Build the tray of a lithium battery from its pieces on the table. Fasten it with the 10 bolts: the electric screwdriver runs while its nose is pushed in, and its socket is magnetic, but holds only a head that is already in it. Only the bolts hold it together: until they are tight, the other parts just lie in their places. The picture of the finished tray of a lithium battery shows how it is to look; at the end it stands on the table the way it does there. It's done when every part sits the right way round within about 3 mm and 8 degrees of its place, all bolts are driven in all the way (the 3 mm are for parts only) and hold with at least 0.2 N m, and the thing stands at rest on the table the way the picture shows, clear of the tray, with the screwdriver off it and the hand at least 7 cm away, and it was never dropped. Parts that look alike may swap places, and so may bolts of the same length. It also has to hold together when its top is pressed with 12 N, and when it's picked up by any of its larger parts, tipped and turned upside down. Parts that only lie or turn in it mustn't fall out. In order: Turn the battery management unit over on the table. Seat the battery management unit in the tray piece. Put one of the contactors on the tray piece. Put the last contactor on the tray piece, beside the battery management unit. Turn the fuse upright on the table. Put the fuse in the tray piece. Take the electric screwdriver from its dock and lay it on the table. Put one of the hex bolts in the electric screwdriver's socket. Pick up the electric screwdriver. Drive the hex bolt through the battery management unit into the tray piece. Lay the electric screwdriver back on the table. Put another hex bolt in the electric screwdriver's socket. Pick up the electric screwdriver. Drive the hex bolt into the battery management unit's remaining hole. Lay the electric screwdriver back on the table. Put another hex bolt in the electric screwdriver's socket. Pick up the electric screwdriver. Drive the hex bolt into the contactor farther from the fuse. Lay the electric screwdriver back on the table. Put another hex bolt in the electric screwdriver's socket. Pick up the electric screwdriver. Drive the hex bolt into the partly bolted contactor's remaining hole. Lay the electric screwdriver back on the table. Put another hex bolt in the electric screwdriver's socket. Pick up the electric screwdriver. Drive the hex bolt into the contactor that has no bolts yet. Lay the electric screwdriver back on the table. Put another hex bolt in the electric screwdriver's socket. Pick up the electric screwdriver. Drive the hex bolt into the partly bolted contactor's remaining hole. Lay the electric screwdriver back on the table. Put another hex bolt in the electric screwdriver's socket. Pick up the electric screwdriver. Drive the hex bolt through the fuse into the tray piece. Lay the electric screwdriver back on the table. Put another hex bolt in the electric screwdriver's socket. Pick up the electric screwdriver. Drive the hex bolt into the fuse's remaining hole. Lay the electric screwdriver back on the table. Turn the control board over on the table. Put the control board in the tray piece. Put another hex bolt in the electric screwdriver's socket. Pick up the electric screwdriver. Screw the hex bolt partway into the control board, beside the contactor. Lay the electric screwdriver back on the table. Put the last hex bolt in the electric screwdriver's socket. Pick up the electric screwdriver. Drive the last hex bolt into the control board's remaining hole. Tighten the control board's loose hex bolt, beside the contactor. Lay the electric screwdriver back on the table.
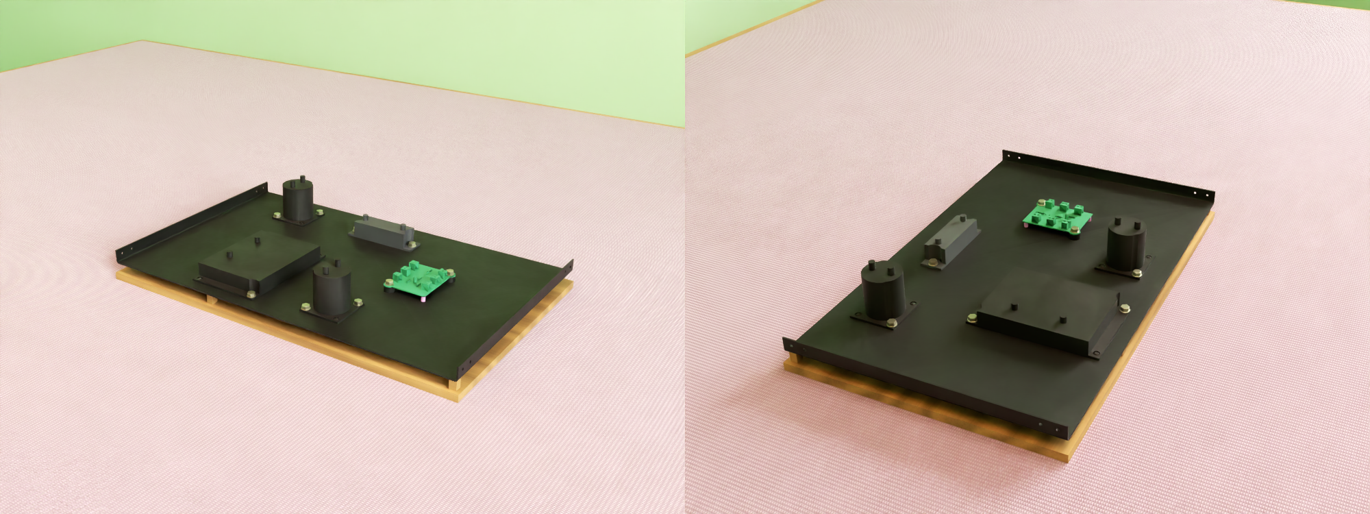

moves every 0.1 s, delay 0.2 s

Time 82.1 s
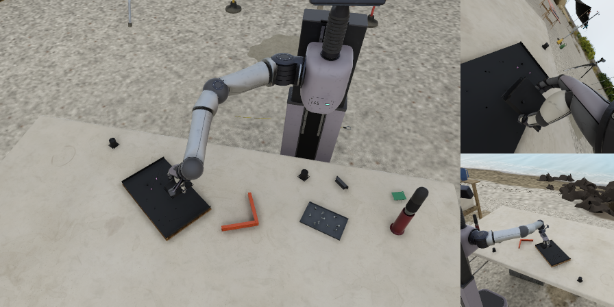C549 R453761437501600502438499578055t513506605i520573606m506573605r491536547e487697488

Ri499492500
hold
hold
hold
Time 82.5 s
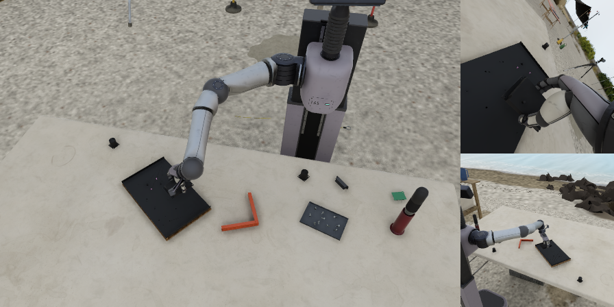C549 R453761437501600502438499578055t513506605i520573605m506573605r491536547e487697488

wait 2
R501501500
R502510498500501500500
R504520496
R505526495500501500500
R505526495
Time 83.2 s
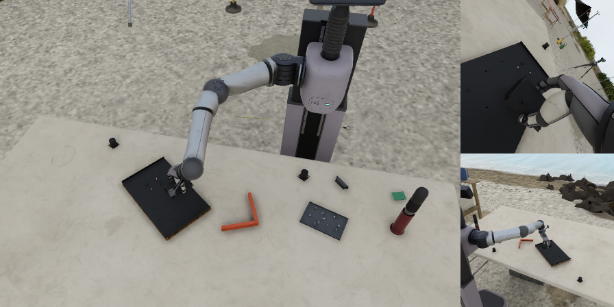C549 R453763437501600502438499579055t513506605i519573605m506573605r491536547e488699487

R504517496500501500500
hold
hold
Rt500518499
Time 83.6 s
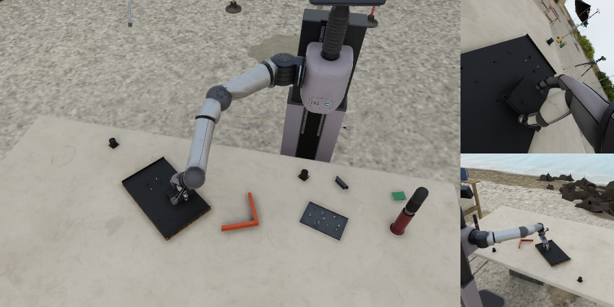C549 R454771435501600502439499579055t513506605i519573605m506573605r491536547e490702483

R501499501
hold
Ri500492500
hold
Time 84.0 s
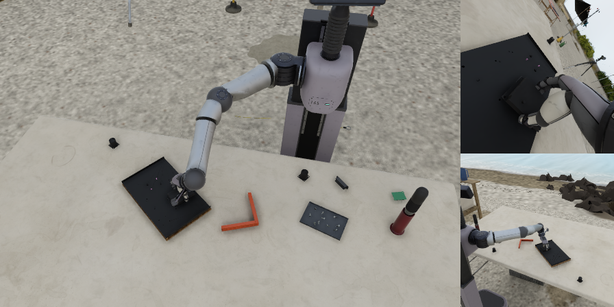C549 R454771435501600502439499579055t512506605i519573605m506573605r491536547e490702483

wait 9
R501499500
R501504500
R500508500
R500507500
hold
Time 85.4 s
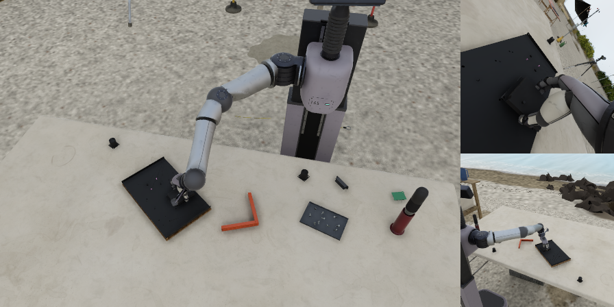C549 R454771435501600502439499579055t512506605i520573605m506573605r491536547e491703483

hold
hold
hold
hold
hold
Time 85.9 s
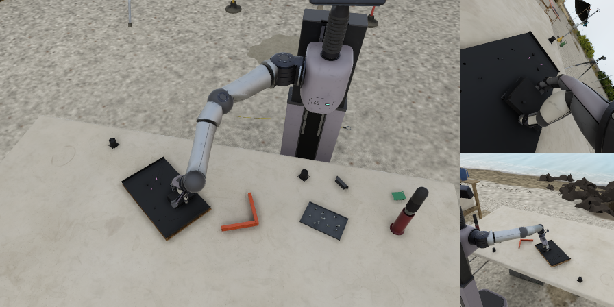C549 R454774435501600502439499579055t512506605i520573605m506573605r491536547e491704482

R501499500
R501501500
R502502500t501518499
R502503500
R502502500
R501502500
R501499500
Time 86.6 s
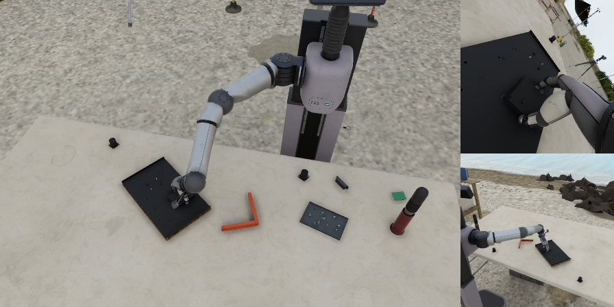C549 R454775435501600502439499579055t512506605i520573605m506573605r491536547e491704482

hold
hold
Rt502518498
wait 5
R500500499
hold
R501500499500499500500
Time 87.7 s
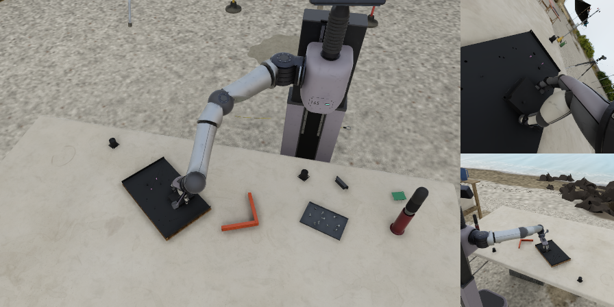C549 R454775435501600502439499579055t512506605i520573605m506573605r491536547e492704482

Rt503517499i499491500
R501500500
R501501500500501500500
R502501500
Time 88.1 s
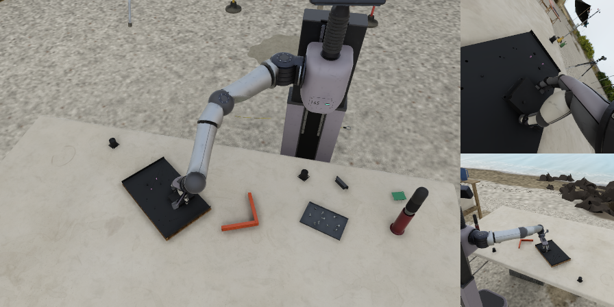C549 R454775435501600502439499579055t512506605i520573605m506573605r491536547e492705482

hold
R501501500
R501501500500499500500
R500501500
hold
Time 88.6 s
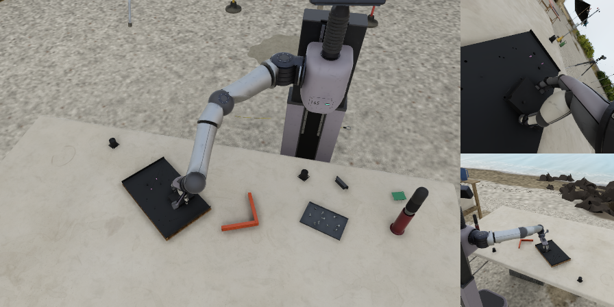C549 R454775435501600502439499579055t512506605i520573606m506573605r491536547e492705482

hold
R500501500500501500500
hold
R501501499
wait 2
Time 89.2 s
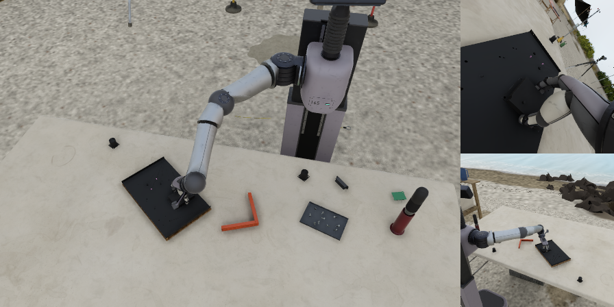C549 R454775435501600502439499579055t512506605i520573606m506573605r491536547e492705481

R501500500
hold
hold
hold
Rt503518499
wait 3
R500500500
hold
R500499501t503512500i500494500m499493499
Rt501504500i500498500m500498500
Rt500499500i500501500m500501500
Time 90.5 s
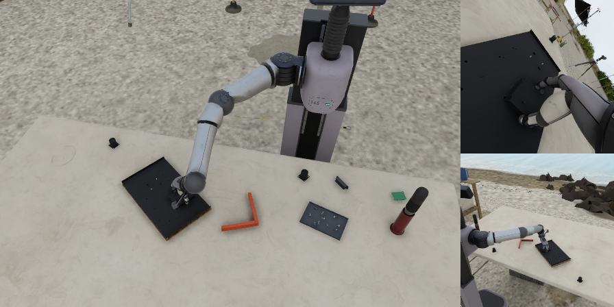C549 R454775435501600502439499579055t512506605i520573606m506573605r491536547e492705482

Rt500497500i500504500m500504500
Rt500496500i500504500m500504500
Rm500503500r500499501
Rt500495500i500504500m500505500r500499504
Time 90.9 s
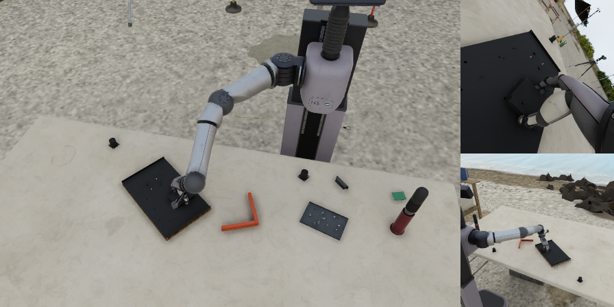C549 R454775435501600502439499579060t512503605i520576606m505576605r491536547e492704482

hold
Rm500503500r500500505
Rr500499505
hold
hold
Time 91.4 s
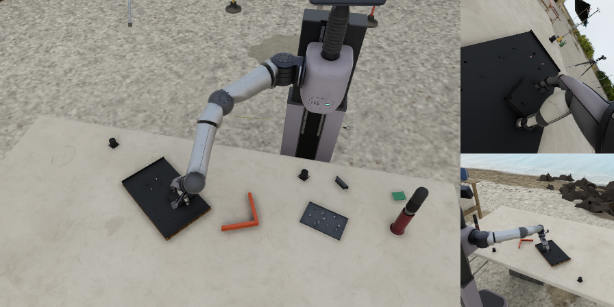C549 R454775435501600502439499579068t512499605i520579606m505580605r491535552e492704482

Rr500500501
Rr500500501
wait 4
R501492500
R501483500t501498500i500503500m500502500
R501471500t501497500m500503500
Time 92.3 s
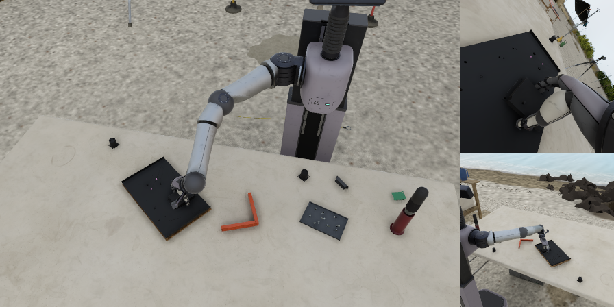C549 R454775435501600502439499579068t512499605i520579606m505580605r491534555e492704482

R502461501i500503500
R502466501t500499500
R502479501
hold
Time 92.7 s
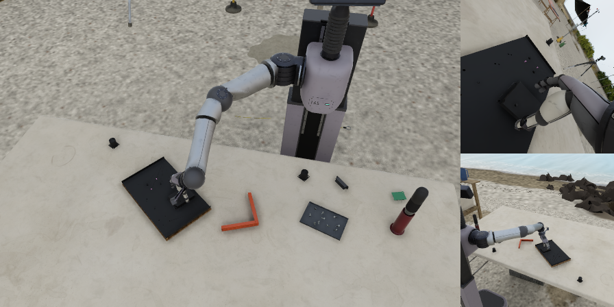C549 R454765434501600502439499579074t513496605i520583606m505583605r491534555e490699484

hold
hold
hold
hold
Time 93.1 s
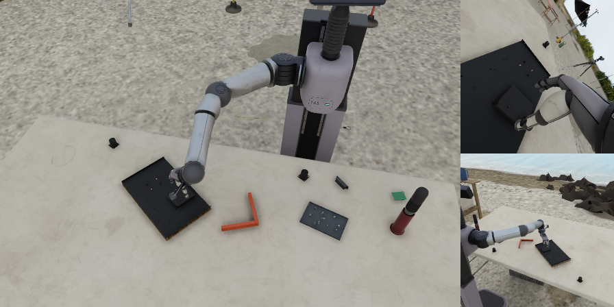C549 R454762435501600502439499579074t513496605i520583606m505583605r491534555e490698485

R501499501
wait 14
R501505500
R500516500500499500500
R500523499
R500525499499499500500
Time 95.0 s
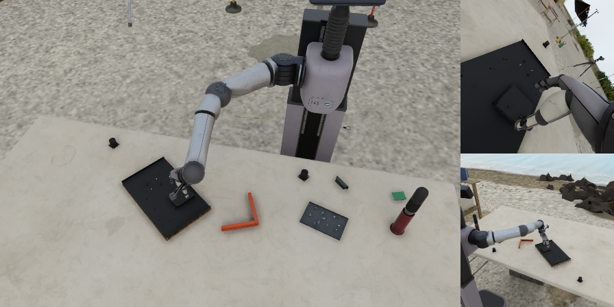C549 R454764435501600502439499579074t513496605i520583606m505583605r491534555e490699484

R500522499
R501520500499499501500
R501514500
hold
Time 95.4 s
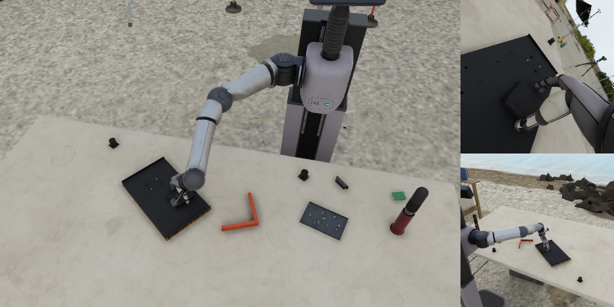C549 R454772434501600501438500579074t513496605i520583606m505583605r491534555e491703482

R501502500500500500500
hold
R501499501
hold
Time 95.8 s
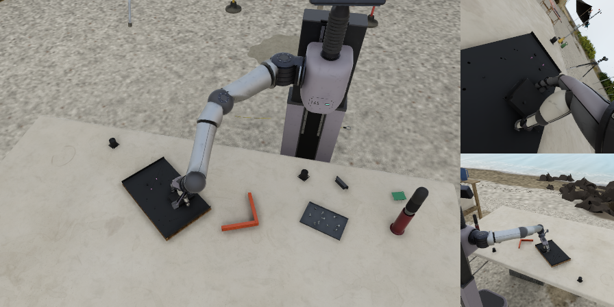C549 R454775434501600501438499578074t513496605i520583606m505583605r491534555e492704482

hold
Rt500504500i500496500m500495500
hold
Rt500504500m500495500
Rt500504500i500497500m500495500
Rt500504500i500496500m500495500
Rt500504500m500495500
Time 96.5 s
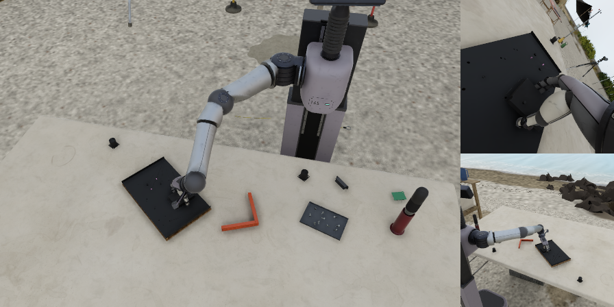C549 R454774434501600501438499578064t513501605i520578606m505577605r491534555e491704482

Rt500504500i500497500m500495500
Rt500504500i500496500m499500500
Rt499500500m500501500
Ri500501500m500499500
Rt500507500i500498500m500495500r500500499
Rt501515499i500494500m500492499r500500497
Rt501518499i499492500m500491499
hold
Rt501517498i499491499m500489498r500500498
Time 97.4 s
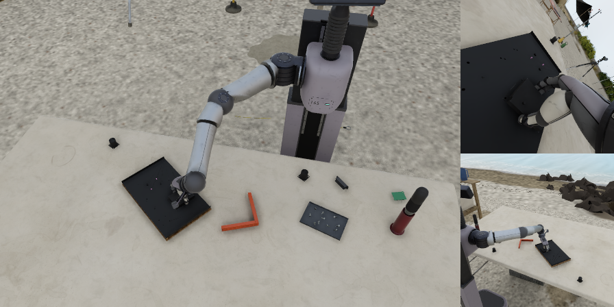C549 R454774434501600501438499578055t513506605i520574606m505573605r491534554e491704482

Rr500500498
Rr500500498
Ri500491500r500500498
Rr500500498
Rt500518499r500501498
Rr500501498
Ri499492500
Rr500501499
Rr500501499
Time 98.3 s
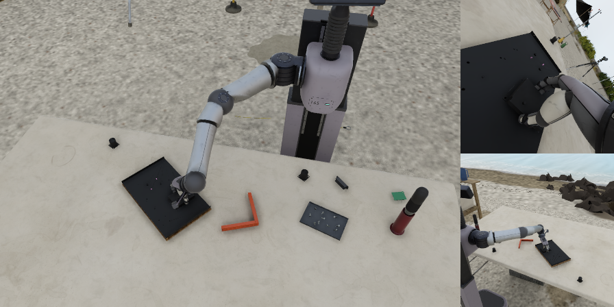C549 R454774434501600501438499578054t513506605i520573605m505572605r491535548e491704482

hold
R501497500r500501499
R501492501
R502485501
R502476502t501518498
R502468501
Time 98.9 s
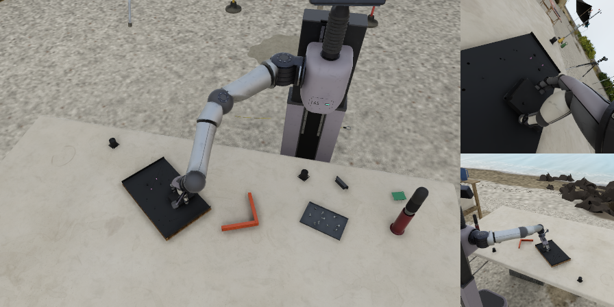C549 R454773434501600501438499578054t512506605i520573605m505572605r491536547e491703483

R501460500
R500458500
R501469500
hold
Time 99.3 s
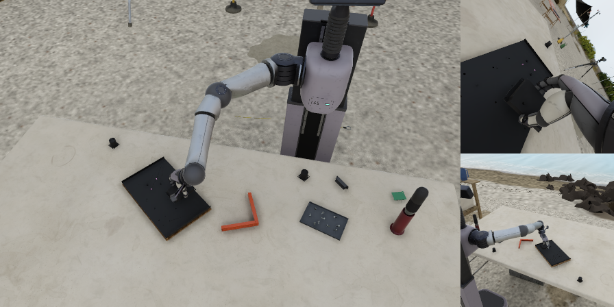C549 R454761434501600501438500578054t512506605i520573605m505572605r491536547e489697485

hold
hold
hold
hold
hold
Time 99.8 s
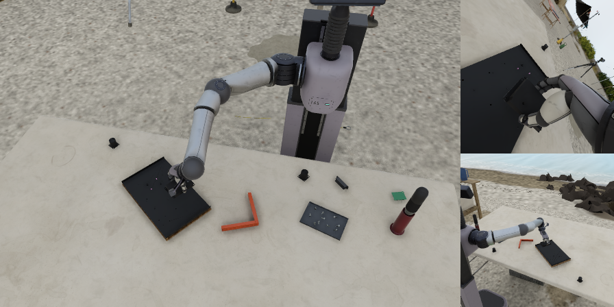C549 R454757434501600501438499578054t512506605i520573605m505572605r491536547e489695486

R502504500
R503512501
R503513501
R502509502
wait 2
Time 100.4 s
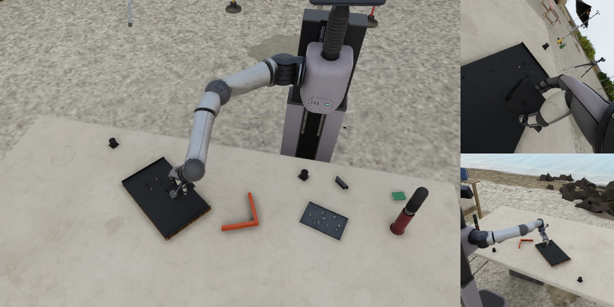C549 R455760434501600501438499578054t512506605i520573605m505572605r491536547e489697485

hold
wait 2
Rt502518499
hold
hold
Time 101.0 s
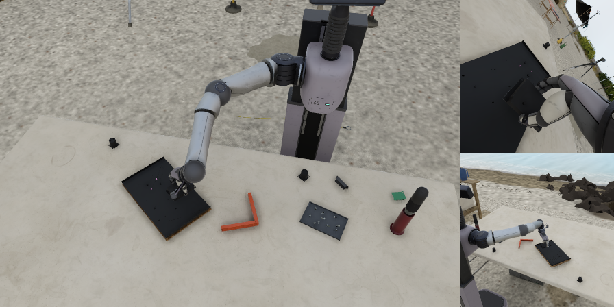C549 R455761434501600501438499578054t512506605i520573605m505572605r491536547e489697485

Rt501518498i500492500
Rt500518498
hold
hold
hold
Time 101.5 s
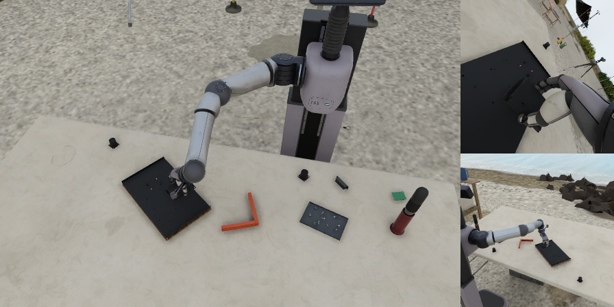C549 R455761434501600501438499578054t513506605i520573605m505572605r491536547e489697485

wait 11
R501500500
R501509500
R500519500
R499527501
R498527501
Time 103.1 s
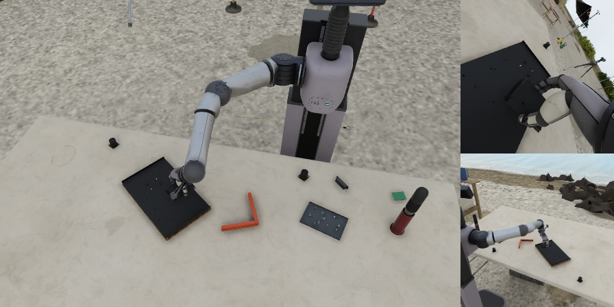C549 R455763434501600501438500578054t513506605i520573605m505572605r491536547e490698485

R499519501
hold
hold
R501499501
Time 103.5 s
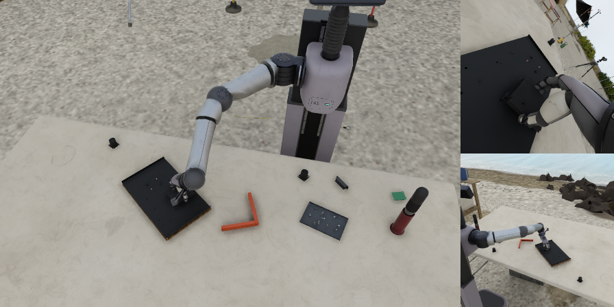C549 R454771434501600502438499578054t513506605i520573605m505572605r491536547e491702483

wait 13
Rt500518498
R501501500
R502505500
R502506500
R502504500
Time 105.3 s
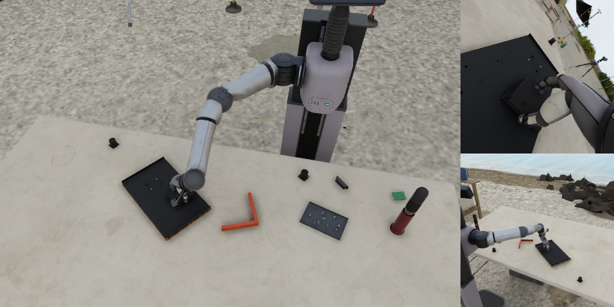C549 R454772434501600501438499578054t513506605i520573605m505572605r491536547e491702483

hold
hold
hold
hold
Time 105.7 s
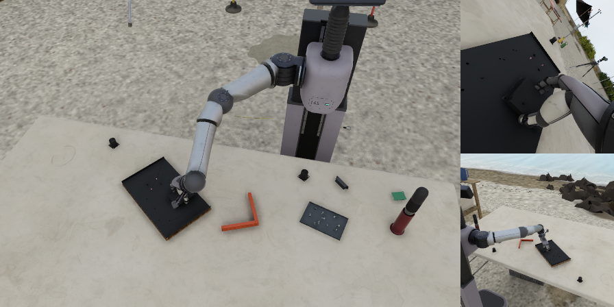C549 R454774434501600501438499578054t513506604i520573605m505572605r491536547e491703482

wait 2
R501500500
R501501500
R501502500
hold
R500502500
R500502500
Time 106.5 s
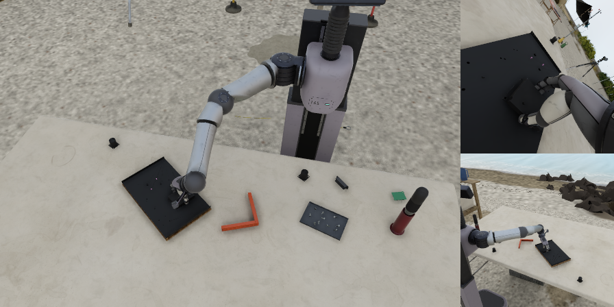C549 R454774434501600501438499578054t513506604i520573605m505572605r491536547e492704482

R501499500t501518498i499491500m500489499
Rm500488499
Ri499491500
Ri499492499
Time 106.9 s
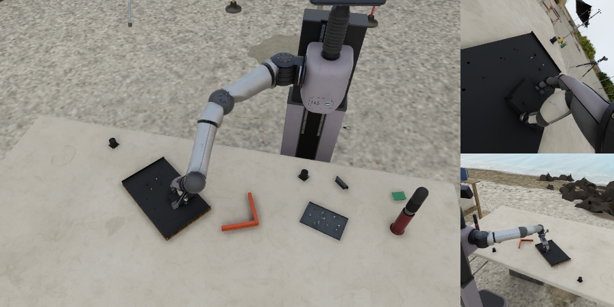C549 R454775434501600502438499578048t512510604i520570606m506570605r491536547e492704482

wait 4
R500500500
hold
R501501499
Rt502518498
hold
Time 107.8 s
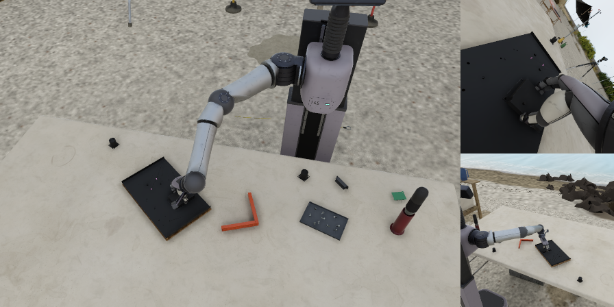C549 R454775434501600502438499578048t512509604i520570605m505570606r491536547e492704481

R502500500
R502500500500501500500
R502500501
hold
R501500501
R500500501500499500500i500492500
hold
R499500501m499489497
